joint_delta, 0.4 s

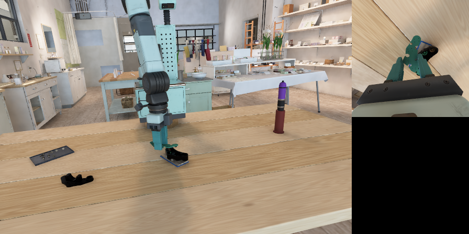R joints 14 50 13 112 -28 21 -38, 440 -59 75, 0 0 -100, -85 53 0, 39. Camera 1149 -133 392, -94 18 -29, 20 98 -6

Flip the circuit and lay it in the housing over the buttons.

R411492440515612472702497
